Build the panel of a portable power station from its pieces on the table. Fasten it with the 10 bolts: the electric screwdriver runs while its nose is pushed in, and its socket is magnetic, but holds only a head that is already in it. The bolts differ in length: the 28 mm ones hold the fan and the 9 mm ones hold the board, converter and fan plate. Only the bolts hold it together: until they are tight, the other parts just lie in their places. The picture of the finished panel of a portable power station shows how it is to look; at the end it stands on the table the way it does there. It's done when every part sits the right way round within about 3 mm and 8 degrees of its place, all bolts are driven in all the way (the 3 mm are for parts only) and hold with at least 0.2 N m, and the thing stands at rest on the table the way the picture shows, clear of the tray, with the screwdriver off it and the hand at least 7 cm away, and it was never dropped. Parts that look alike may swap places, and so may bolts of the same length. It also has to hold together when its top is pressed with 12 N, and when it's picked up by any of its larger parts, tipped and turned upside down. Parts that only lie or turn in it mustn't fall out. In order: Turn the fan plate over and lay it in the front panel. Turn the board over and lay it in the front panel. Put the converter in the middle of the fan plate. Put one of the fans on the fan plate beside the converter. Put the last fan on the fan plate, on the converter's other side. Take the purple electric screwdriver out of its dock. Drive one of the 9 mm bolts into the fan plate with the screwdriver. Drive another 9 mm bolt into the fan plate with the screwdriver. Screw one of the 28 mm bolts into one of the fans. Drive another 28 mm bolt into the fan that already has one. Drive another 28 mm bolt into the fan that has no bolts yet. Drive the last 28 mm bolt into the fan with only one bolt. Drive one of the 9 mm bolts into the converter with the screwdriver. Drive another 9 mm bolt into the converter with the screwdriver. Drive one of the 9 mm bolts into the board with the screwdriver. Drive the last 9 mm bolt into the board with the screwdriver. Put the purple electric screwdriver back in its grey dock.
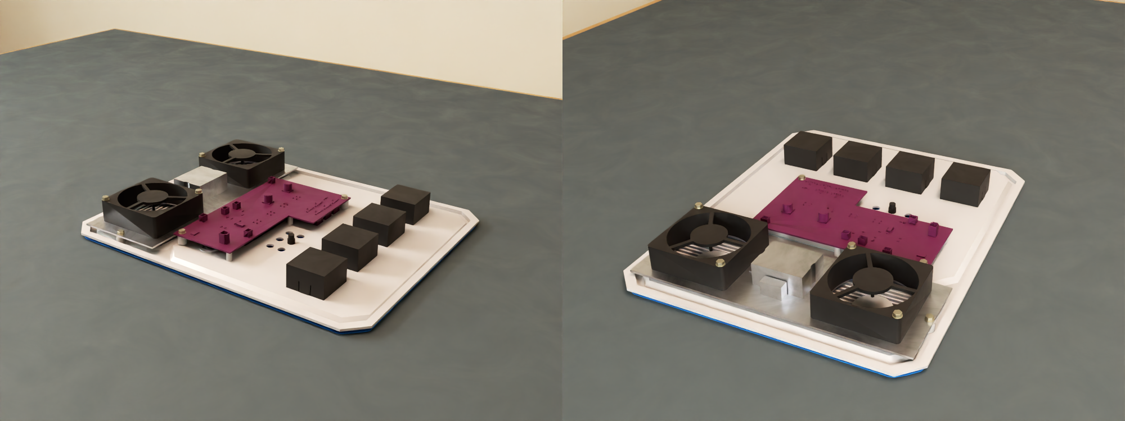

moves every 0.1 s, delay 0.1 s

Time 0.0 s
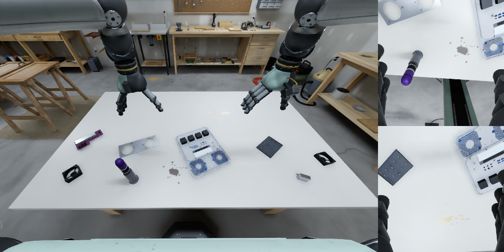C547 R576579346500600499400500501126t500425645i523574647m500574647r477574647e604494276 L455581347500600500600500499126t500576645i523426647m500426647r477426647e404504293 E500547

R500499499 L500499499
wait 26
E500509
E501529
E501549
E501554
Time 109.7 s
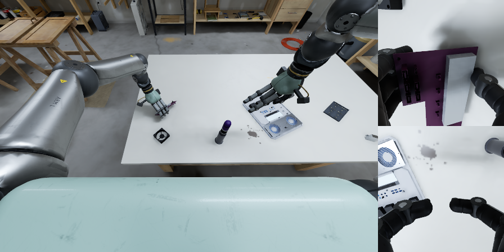C561 R586604331500600500401500483018t500481629i523599632m500517630r477603629e630518274 L458662365530590469437543565068t500545644i523458647m500459647r477460647e423562320 E500560

L491495505505500505500t500501500i500499500r500499500
L492491505507500506500t500499500i500501500r500500499
L493488504508500508500i500504500m500504500
L495486503509500509500i500508500m500507500
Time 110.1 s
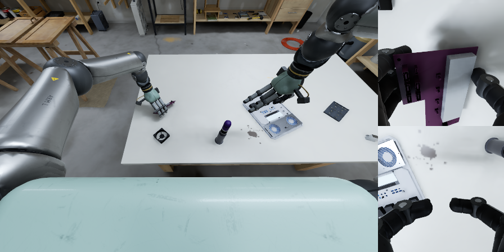C561 R586603331500600500401500483018t500481629i523599632m500517630r477603629e630518274 L455660367522595477434532568070t500546645i523458647m500458647r477459646e417558319 E500560

L496487503510500510500i500510500m500510500
L496488503510500510500i500511500m500511500r500500501
L496490502509500508500t500496501i500500499m500500499r500502501
L496492503508500507500t500491500i500500499m500500499r500505500
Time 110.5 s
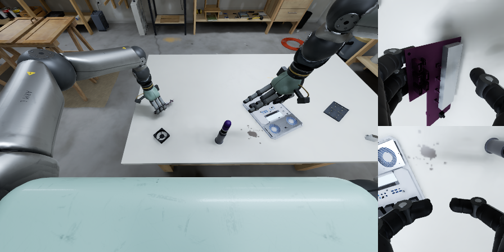C561 R586603331500600500401500483018t500481629i523599632m500517630r477603629e630518274 L453655370508599492431512571059t500545645i523468647m500469647r477460646e411552317 E500560

L496496502506500506500t500488499i500501499m500501499r500508499
L496498502504500505500t500489499i500504500m500504500r500507499
L497500501t500490499i500505500m500506500r500507500
L498501501501500501500t500492499i500506500m500506500r500506500
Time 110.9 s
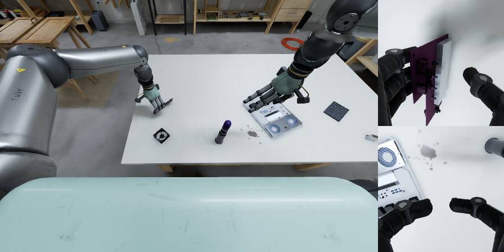C561 R586603331500600500401500483018t500481629i523599632m500517630r477603629e630518274 L451653371500600499431501572047t500534644i523469646m500470646r477467646e411551317 E500560

L499503499t500495500i500503500m500503500r500504500
L501506496t500501500i500498500m500498500r500499500
L502509495t500506501i500493501m500493501r500495501
L503513496t500508501i500492501m500492501r500494501
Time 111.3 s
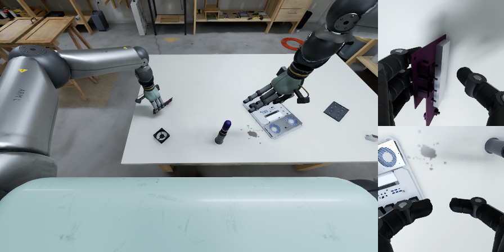C561 R586603331500600500401500483018t500481629i523599632m500517630r477603629e630518274 L451655371500600500430500572040t500530644i523472646m500472646r477471646e411552317 E500560

L503515496
L502516496m500497500
L500515499i500499500
L498514500
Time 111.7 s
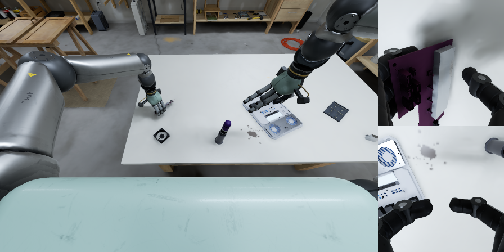C561 R586603331500600500401500483018t500481629i523599632m500517630r477603629e630518274 L453662370500600500430500572053t500536645i523465647m500465647r477466647e413557318 E500560

L498510501
L498507500
L498503501t500504500i500496500m500496500r500496500
L497500501t500507500i500493500m500493500r500492500
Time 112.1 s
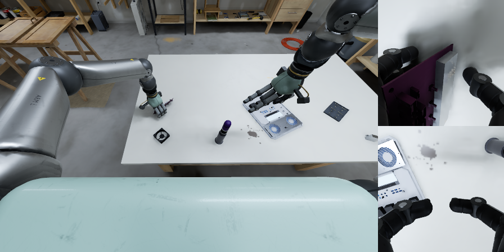C561 R586603331500600500401500483018t500481629i523599632m500517630r477603629e630518274 L452666371500600500430500572054t500537645i523465647m500465647r477465647e414559318 E500560

L496500502t500510500i500490500m500490500r500488500
L496500503t500512500i500488500m500486500r500484499
L496501503t500512500i500485499m500483499r500481498
L496501503t500513500i500483499m500481498r500482498
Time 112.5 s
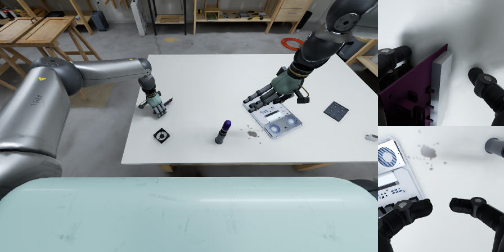C561 R586604331500600500401500483018t500481629i523599632m500517630r477603629e630518274 L451666372500600500430500572076t500547645i523453647m500454647r477451647e414559318 E500560

L496500502t500513500i500482498m500479498r500490500
L496500502t500512500i500482498m500480497r500494501
L496499502t500511500i500485498m500495500r500497501
L496499502i500496500m500503502
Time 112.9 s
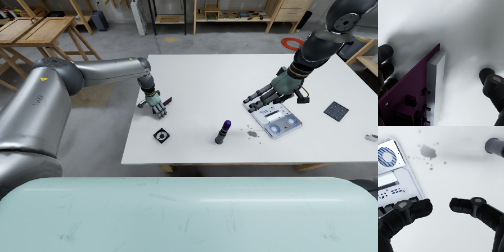C561 R586604331500600500401500483018t500481629i523599632m500517630r477603629e630518274 L449667374500600500430500572113t500561645i523431645m500430645r477437646e415559318 E500560

L496499503t500504499i500505501m500507502
L496499503t500501500i500508502
L497496502i500506501
L498492500
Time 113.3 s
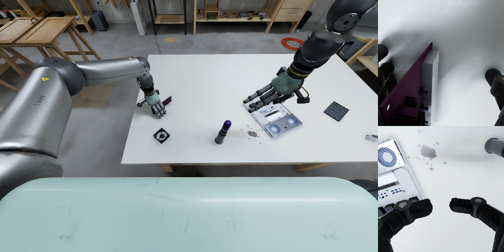C561 R586603331500600500401500483018t500481629i523599632m500517630r477603629e630518274 L448667375500600500430500572112t500565645i523433646m500436646r477436646e415559318 E500560

L499484499
L499475499500501500500t500501500i500502500m500501500r500501500
L499473499500510500500t500498500i500505500m500504500r500505500
L499479499500522500500t500494499i500508500m500508500r500508500e501481501
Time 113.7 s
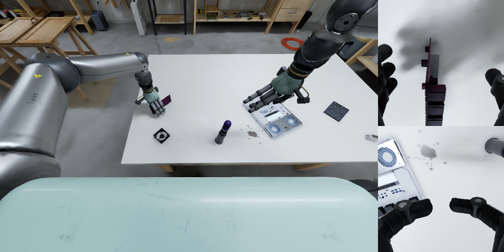C561 R586603331500600500401500483018t500481629i523599632m500517630r477603629e630518274 L447658376500600500433500574112t500566645i523436646m500436646r477436646e413553318 E500560

L498487499500530501500t500498500i500510500m500510500r500510500
L498492500500533501500t500502500i500511500m500511500r500511500
L498494500500534501500t500504500i500511500m500511500r500511500
L498495500500534501500i500511500m500511500r500511500
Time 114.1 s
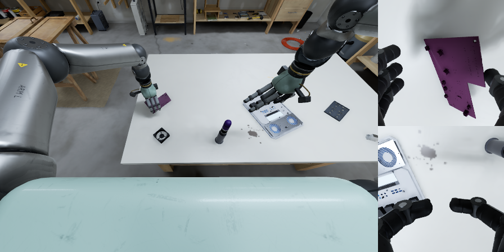C561 R586603331500600500401500483018t500481629i523599632m500517630r477603629e630517274 L447653376499600500472499596099t500565645i523448646m500448646r477448646e413546318 E500560

L498495499500534501500t500496500i500501500m500501500r500501500
L498496499500534501500t500490501i500502501m500502501r500502501
L497495500500534501500t500485501i500504500m500504500r500504500e503497501
L497495500499533501500t500485501i500507500m500507500r500507500
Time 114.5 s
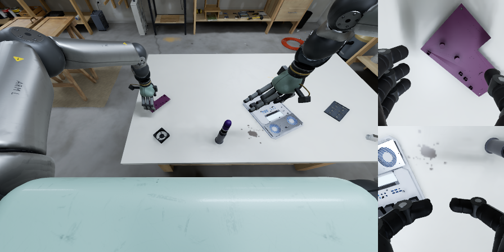C561 R586603331500600500401500483018t500481629i523599632m500517630r477603629e630517274 L446651376497600501524499597090t500561645i523454646m500454647r477454647e414543318 E500560

L497496500499530501500t500487500i500508500m500507500r500507500e502501501
L498496500500526501500t500489500i500507500m500507500r500507500
L498497499500519501500t500491499i500506500m500506500r500506500
L499497499500512500500t500492499
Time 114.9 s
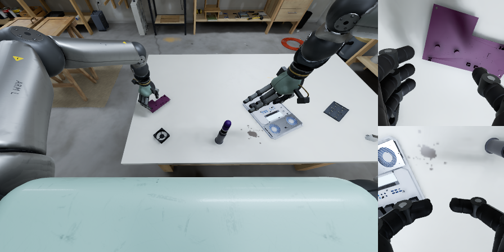C561 R586603331500600500401500483018t500481629i523599632m500517630r477603629e630518274 L445650377496600502562501578066t500546646i523462646m500462647r477462647e415542318 E500560

L499499499500506500500t500493499
L499499499t500499500i500496500m500496500r500496500
Lt500501500i500495500
hold
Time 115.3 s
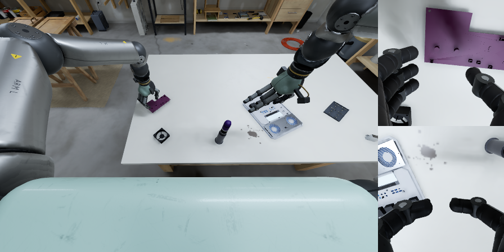C561 R586603331500600500401500483018t500481629i523599632m500517630r477603629e630518274 L445650377496600502568501573060t500540645i523463646m500463647r477463647e415541318 E500560

hold
hold
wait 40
R499496499 L500496499
R499489499e498489503 L500489499
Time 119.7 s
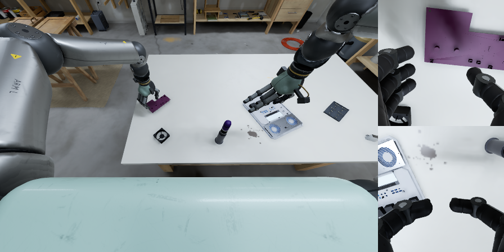C561 R586603331500600500401500483018t500481629i523599632m500517630r477603629e630518274 L445649377496600502568501573063t500541645i523460646m500460647r477461647e414541318 E500560

R499480499e499480503 L499481499
R499474498e499474503 L499475498e502478501
R500472498e499471503 L499472498e502475501
R499470499e499469503 L500469499e503472502
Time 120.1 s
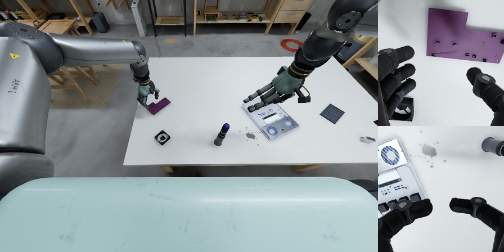C561 R586602331500600500401500483018t500481629i523599632m500517630r477603629e630517273 L445648377496600502568501573063t500541645i523460646m500460647r477461647e414540318 E500560

R499471499e499470504 L500471499e503473502
R500476499e500474505 L499476499e503478502
R500481499e501480505 L499482499
R499490499 L499490499
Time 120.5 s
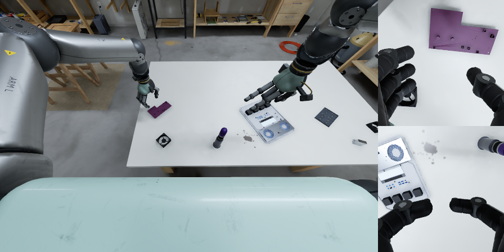C561 R586601331500600500401500483018t500481629i523599632m500517630r477603629e629516273 L445648377496600502568501573063t500541645i523460646m500460647r477461647e415540318 E500560

hold
hold
hold
R499498498
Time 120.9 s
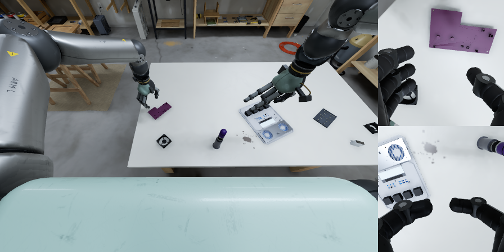C561 R586602331500600500401500483018t500481629i523599632m500517630r477603629e629516273 L445648377496600502568501573063t500541645i523460646m500460647r477461647e415540318 E500560

hold
hold
hold
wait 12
L499503498
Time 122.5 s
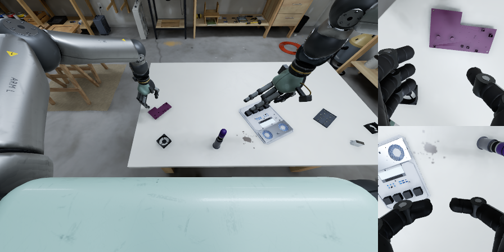C561 R586601331500600500401500483018t500481629i523599632m500517630r477603629e629516273 L445648377496600502568501573063t500541645i523460646m500460647r477461647e415540318 E500560

L499509498
L499519498e502521503
L499530498
L498536498
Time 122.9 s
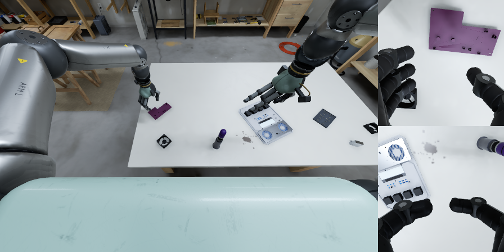C561 R586603331500600500401500483018t500481629i523599632m500517630r477603629e630517274 L445658376496600501568501573063t500542645i523460646m500460647r477461647e415548319 E500560

L499537499
L500527500
L500517499
L499508499
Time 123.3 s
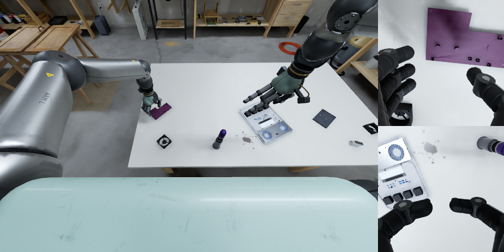C561 R586603331500600500401500483018t500481629i523599632m500517630r477603629e630517273 L445670376496600501568502573063t500542645i523460646m500460647r477461647e418557319 E500560

L499503498
hold
hold
hold
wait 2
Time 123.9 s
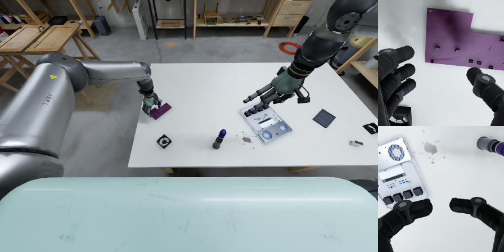C561 R586603331500600500401500483018t500481629i523599632m500517630r477603629e630517274 L445671376496600502568501573063t500542645i523460646m500460647r477461647e418557319 E500560

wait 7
L499499499
L496501502501501500500
L493504507
L486509514501501501500e512517501
L482513519
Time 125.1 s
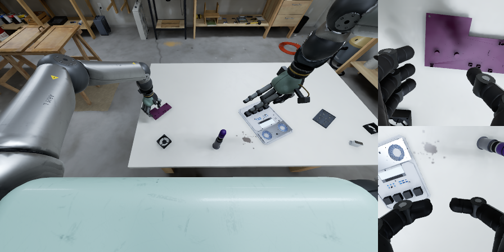C561 R586603331500600500401500483018t500481629i523599632m500517630r477603629e630517274 L443673379496600502569501573063t500542645i523460646m500460647r477461647e420560320 E500560

L483521515501501500500
L491524509
L496520503e520527498
L498511500
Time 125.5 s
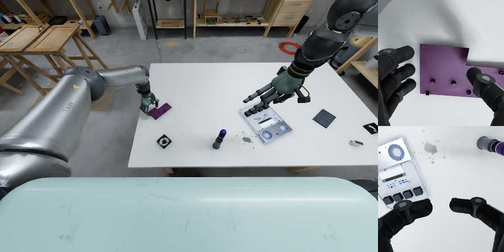C561 R586603331500600500401500483018t500481629i523599632m500517630r477603629e630517273 L437682385496600503570501572063t500542645i523460646m500460647r477461647e428571319 E500560

L498505498
hold
hold
hold
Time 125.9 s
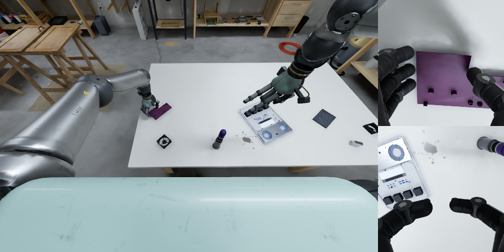C561 R586603331500600500401500483018t500481629i523599632m500517630r477603629e630517274 L437684386496600504570500572063t500542645i523460646m500460647r477461647e429573319 E500560

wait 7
L499500498
Lt500499500i500501500m500501500r500501500
L500500498t500496500i500504500m500504500r500504500
Lt500492500i500508500m500508500r500508500
Lt500490500i500510500m500510500r500510500
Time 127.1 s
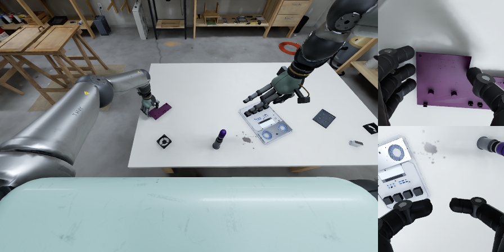C561 R586603331500600500401500483018t500481629i523599632m500517630r477603629e630517274 L437685386496600504570500572060t500540645i523462646m500462647r477463647e429573319 E500560

Lt500499500i500501500m500501500r500501500
Lt500495499i500502500m500502500r500502500
Lt500489498i500505499m500505499r500506499
Lt500485497i500508499m500509499r500509499
Lt500486497
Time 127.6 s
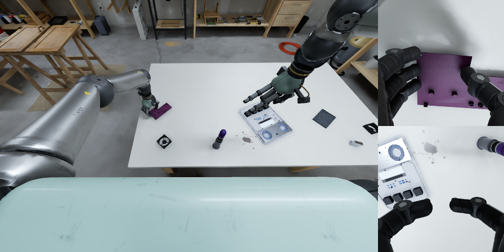C561 R586603331500600500401500483018t500481629i523599632m500517630r477603629e630517274 L437685386496600504570500572048t500533645i523468646m500468647r477468647e429573319 E500560

hold
hold
L499499497r500509498
hold
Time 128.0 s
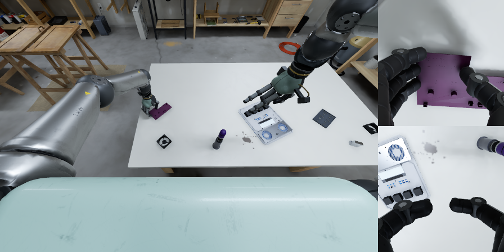C561 R586603331500600500401500483018t500481629i523599632m500517630r477603629e630517274 L437685386496600504570500572047t500532645i523475646m500467647r477467647e429573319 E500560

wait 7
L499499498
Lt500489497i500499500m500507498r500507498
Lt500497499i500494501m500501499r500502499
L499499497t500506500i500488501m500495500r500495500
Lt500509500i500487501m500493500r500493500
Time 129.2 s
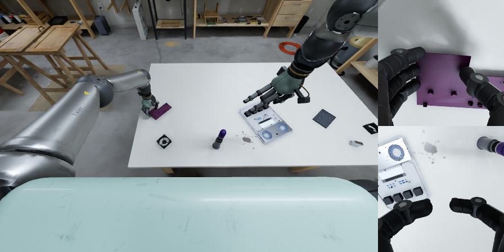C561 R586603331500600500401500483018t500481629i523599632m500517630r477603629e630517274 L437685385496600504570500572048t500533645i523470646m500467647r477467647e429573319 E500560

Lt500510500i500489500m500493500r500493500
Lt500506500
Li500498500
hold
hold
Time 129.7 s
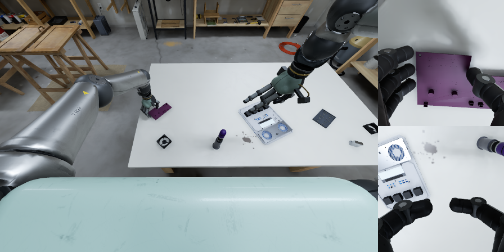C561 R586603331500600500401500483018t500481629i523599632m500517630r477603629e630517274 L437685385496600504570500572064t500541645i523460647m500460647r477460647e429573319 E500560

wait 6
L499499498500499500500
L499500498t500498500i500502500m500502500r500502500
Lt500495500i500505500m500505500r500505500
Lt500491500i500508500m500509500r500509500
Lt500489500i500511500m500511500r500511500
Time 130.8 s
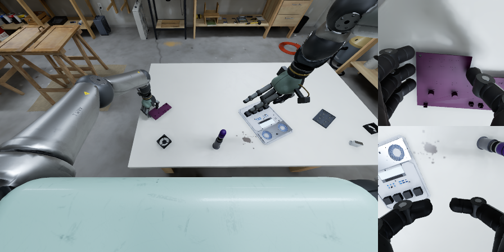C561 R586603331500600500401500483018t500481629i523599632m500517630r477603629e630517274 L437685385496600503569500572056t500538645i523464647m500464647r477464647e429573319 E500560

Lt500498500i500501500m500501500r500501500
Lt500493499i500503499m500503499r500504499
Lt500489498i500505499m500505499r500505499
Lt500486497i500508499m500508499r500508499
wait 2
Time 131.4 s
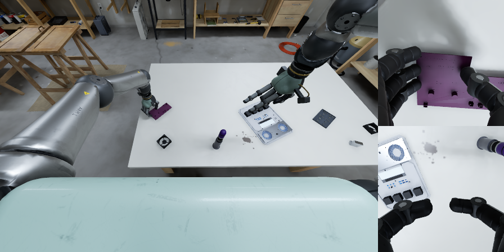C561 R586603331500600500401500483018t500481629i523599632m500517630r477603629e630517274 L437685385496600503569501572047t500533645i523468647m500468647r477468647e429573319 E500560

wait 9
L499498498
L499496498
L499492498
L499488498
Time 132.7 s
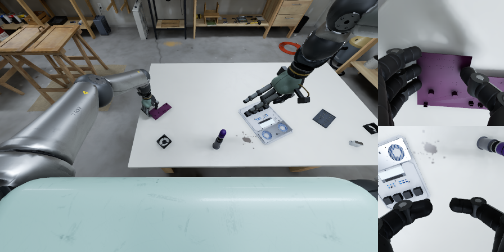C561 R586603331500600500401500483018t500481629i523599632m500517630r477603629e630517274 L437684385496600503569501572047t500533645i523468647m500468647r477468647e428572319 E500560

L499484498
L500480499500499499500
L499480499
L499482499
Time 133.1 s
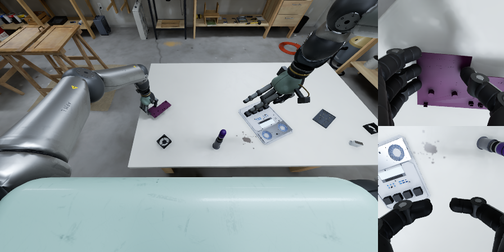C561 R586603331500600500401500483018t500481629i523599632m500517630r477603629e630517274 L436676385496600503568500573047t500533645i523468647m500468647r477468647e424566319 E500560

L499488499
hold
hold
hold
hold
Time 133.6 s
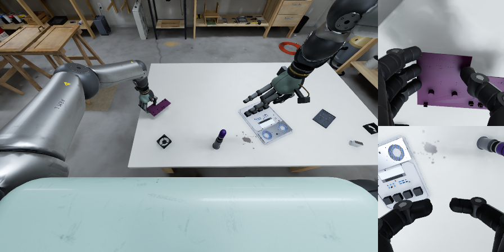C561 R586603331500600500401500483018t500481629i523599632m500517630r477603629e630517274 L436674385496600503568500573047t500533645i523468647m500468647r477468647e423564319 E500560

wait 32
B500496500
B500491500
L501498498 B500485500
B500480500
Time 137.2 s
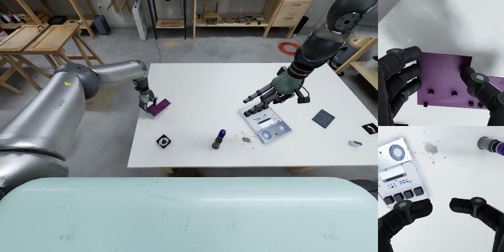C561 R586603331500600500401500483018t500481629i523599632m500517630r477603629e632517273 L437674385496600503568500573047t500533645i523468647m500468647r477468647e425564319 E500560

B501474500
B501469500
B501464500
B501460499
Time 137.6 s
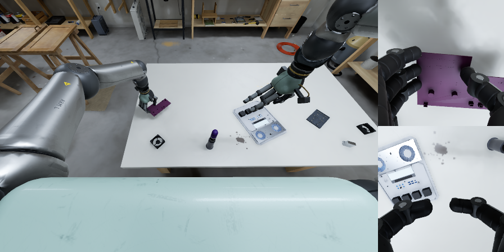C561 R586603331500600500401500483018t500481629i523599632m500517630r477603629e632517274 L437674385496600503568500573047t500533645i523468647m500468647r477468647e425564319 E500560

B501455499
B500451500
B500447500
B501444499
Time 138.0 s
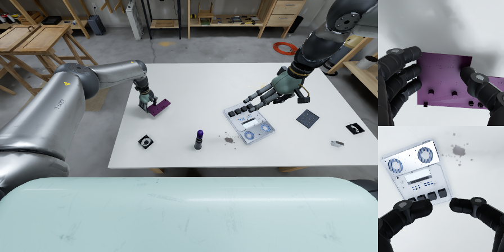C561 R586603331500600500401500483018t500481629i523599632m500517630r477603629e633517273 L437674385496600503568500573047t500533645i523468647m500468647r477468647e426564319 E500560

B501440499
B501437500
B501435500
B502433500
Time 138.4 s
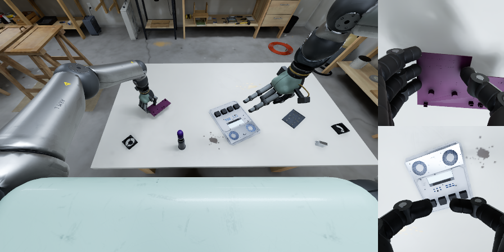C561 R586603331500600500401500483018t500481629i523599632m500517630r477603629e634517274 L437674385496600503568500573047t500533645i523468647m500468647r477468647e427564319 E500560

B501432499
B501430499
B501430500
B501430500
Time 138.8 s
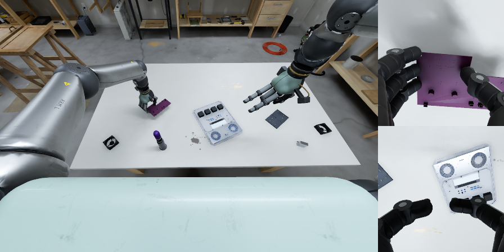C561 R586603331500600500401500483018t500481629i523599632m500517630r477603629e629517274 L436674385496600503568500573047t500533645i523468647m500468647r477468647e422564319 E500560

B501430499
B501431499
B501432500
B502433500
